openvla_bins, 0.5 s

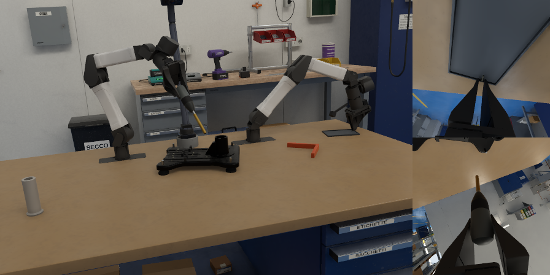R -86 -161 1426, 51 62 -60, 86 -39 34, 37. L 700 -45 1824, 36 89 29, -15 -25 96, 11. Camera 1251, -6 -96 -26

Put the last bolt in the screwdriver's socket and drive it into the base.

128 128 128 128 128 128 92 128 128 126 127 129 127 0
